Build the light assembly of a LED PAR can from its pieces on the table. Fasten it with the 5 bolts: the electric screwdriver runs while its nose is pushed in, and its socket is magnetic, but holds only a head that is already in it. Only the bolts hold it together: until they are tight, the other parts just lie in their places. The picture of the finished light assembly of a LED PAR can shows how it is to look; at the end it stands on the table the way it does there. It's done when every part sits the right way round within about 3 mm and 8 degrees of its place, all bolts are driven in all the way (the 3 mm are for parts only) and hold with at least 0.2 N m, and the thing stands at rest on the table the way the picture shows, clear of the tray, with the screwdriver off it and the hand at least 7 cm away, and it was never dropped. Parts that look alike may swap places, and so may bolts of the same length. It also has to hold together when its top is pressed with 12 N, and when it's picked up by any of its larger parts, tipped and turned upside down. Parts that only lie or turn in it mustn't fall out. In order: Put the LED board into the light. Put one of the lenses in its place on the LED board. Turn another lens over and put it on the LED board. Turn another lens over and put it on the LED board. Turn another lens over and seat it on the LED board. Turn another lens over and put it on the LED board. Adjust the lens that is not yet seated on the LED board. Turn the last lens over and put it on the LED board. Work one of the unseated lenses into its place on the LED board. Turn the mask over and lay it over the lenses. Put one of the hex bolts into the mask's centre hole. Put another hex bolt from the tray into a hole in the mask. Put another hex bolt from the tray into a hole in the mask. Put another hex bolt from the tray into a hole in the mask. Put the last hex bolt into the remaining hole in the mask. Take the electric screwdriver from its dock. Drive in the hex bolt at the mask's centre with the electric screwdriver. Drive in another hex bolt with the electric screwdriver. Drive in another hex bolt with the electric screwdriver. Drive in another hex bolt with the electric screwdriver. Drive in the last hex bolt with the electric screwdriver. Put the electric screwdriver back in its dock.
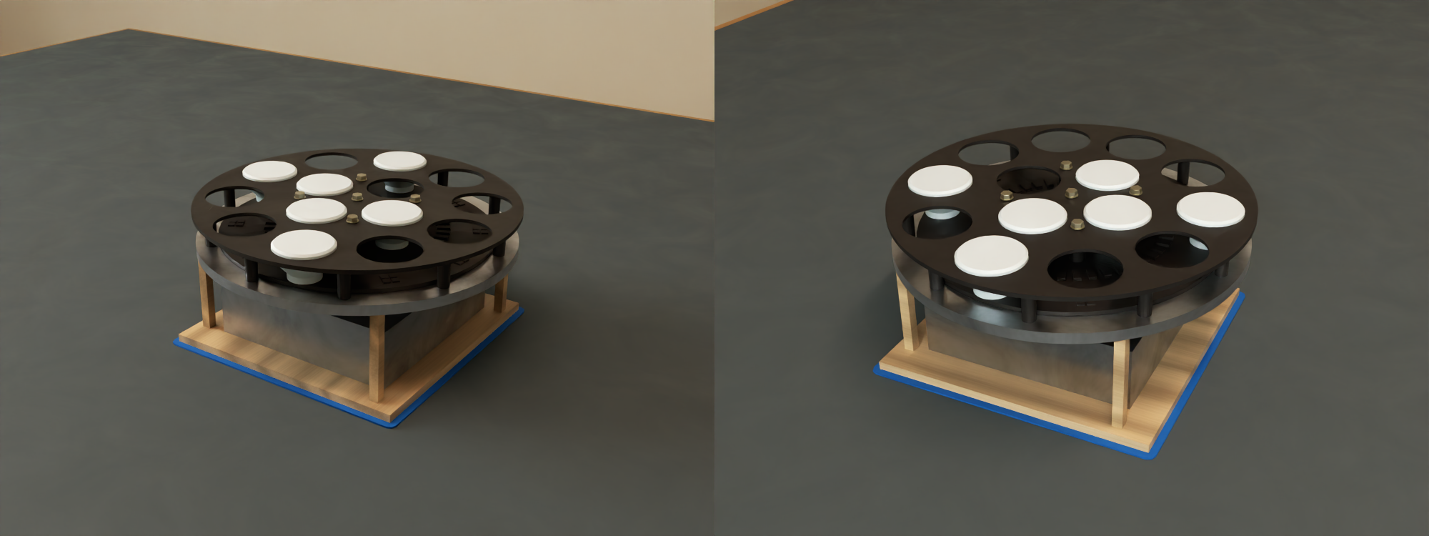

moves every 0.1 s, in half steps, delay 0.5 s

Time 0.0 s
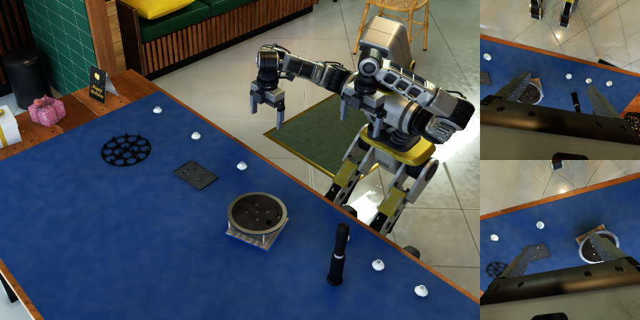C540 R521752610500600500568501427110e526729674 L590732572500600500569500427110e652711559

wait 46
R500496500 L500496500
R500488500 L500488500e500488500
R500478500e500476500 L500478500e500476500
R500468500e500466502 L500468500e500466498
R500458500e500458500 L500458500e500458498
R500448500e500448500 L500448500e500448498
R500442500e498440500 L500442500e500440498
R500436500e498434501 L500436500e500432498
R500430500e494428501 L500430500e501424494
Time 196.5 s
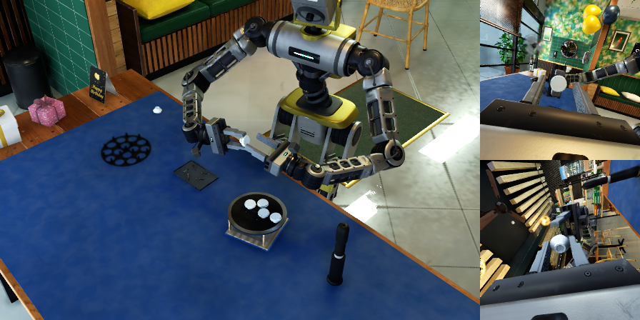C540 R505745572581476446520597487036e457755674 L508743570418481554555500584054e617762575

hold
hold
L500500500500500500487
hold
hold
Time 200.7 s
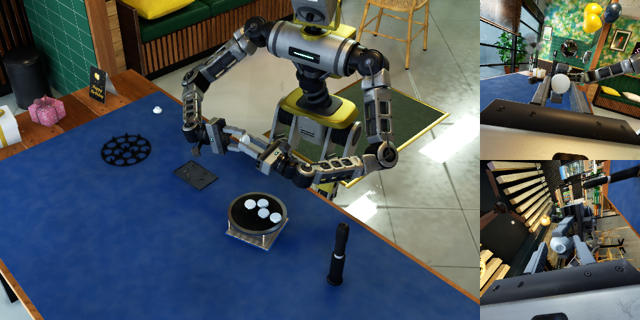C540 R504745573581476446520597487050e457755674 L503746574418481554555500584036e612764576

R460530562519498523504 L509526498503498464500
R456540578525498531500 L508534500503494453500
R454546586528500536500 L508540500503490445500
R452544587530500538500 L506542501504486443500
R448544584532500539500 L504544501503482445500
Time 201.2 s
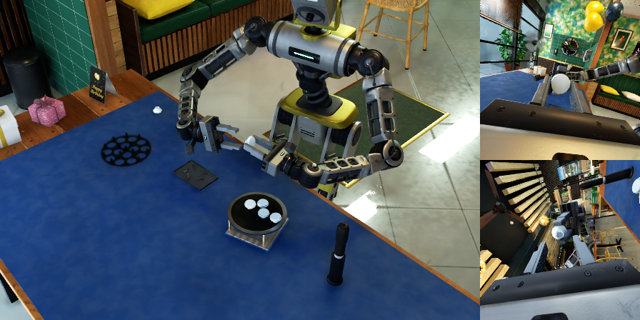C540 R498748578581480446517598489050e454754680 L507745571417485554555497584036e616761574

R447544584532500539500 L506544499503478447500
R444542587529500540500 L508544500502476449500
R440538592529500540500 L509544498502472451500
R438538594532502539500 L507544498502468451500
R438540594532502539500 L506542499501466453500
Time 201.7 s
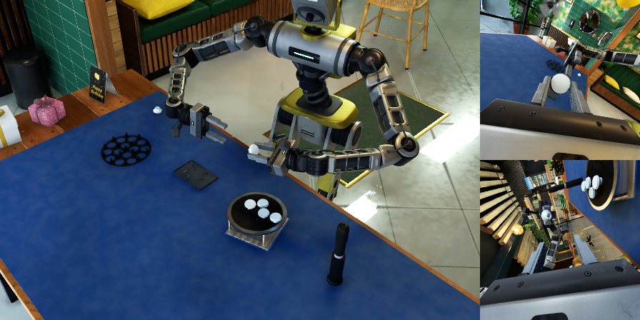C540 R486758598582516445489599512054e446739700 L509754571415520548542473587036e624749567

R438542592530502538500 L506540499498464456500
R439540588530502538500 L508540500496460458500e465466485
R440536586530502538500 L513540499493458461500
R439536588527502533500 L511538497492456465500
R441536589522502528500 L509538496490454467500
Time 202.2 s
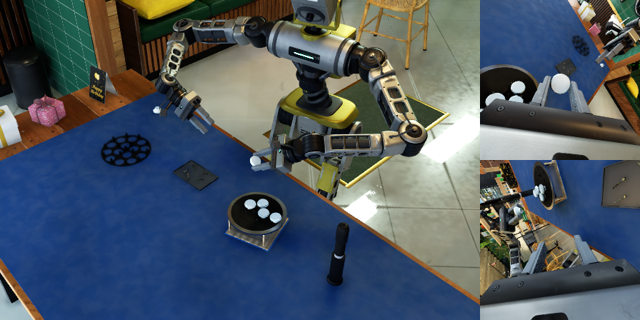C540 R471769622568558454456581538054e446723717 L511766570423557529505460592036e625734561

R441536589517504523500e524476537 L509536496487452468500
R443536589514504518500 L510534494484452473500e435504498
R447536590511504513500 L510536494483454477500
R449536590509504513500e522476526 L510534494484460482500
R449536589511504513500 L507540496489470487500
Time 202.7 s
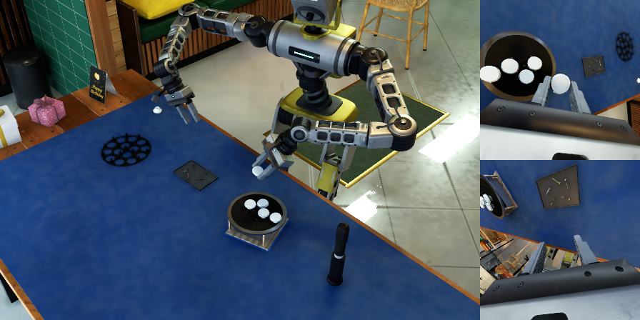C540 R454779646542587472435550557054e450713728 L514776570444583501459470586036e616727557

R448534586511504513500 L504540499491480494500
R446532588511504513500 L504536501495490497500
R444532587509504515500 L503532503
R446530588509504515500 L501526502
R447528590511504515500 L500522502
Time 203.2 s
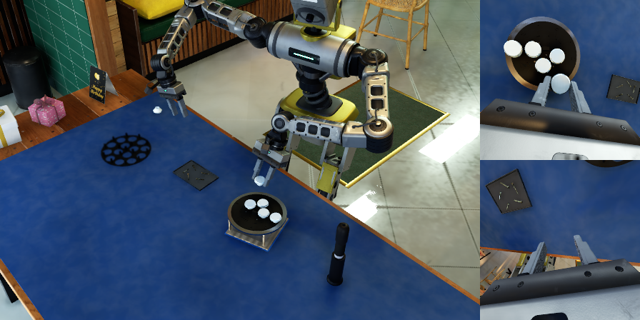C540 R440789670526595483431531565054e457706737 L516786569470591471423495563036e599729557

R447528592511504515500 L500514500
R445530589509504513500e501506504 L500508500
R447530580509504513500 L502504500
R455526565508502510500
R470518548506502508500
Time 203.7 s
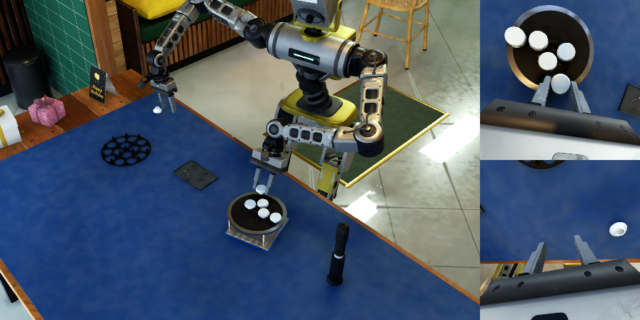C540 R425797694514599491430517570054e460702740 L517795569476590465417500556036e595734559

R481510528
R492504515501500502500
hold
hold
hold
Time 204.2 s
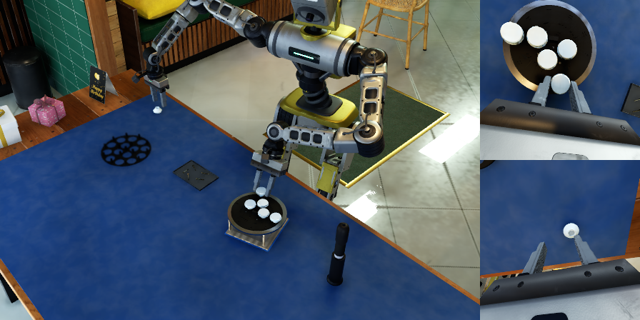C540 R412805716503600499431503573054e459703740 L517797569476590465417500556036e595735560

hold
hold
hold
hold
hold
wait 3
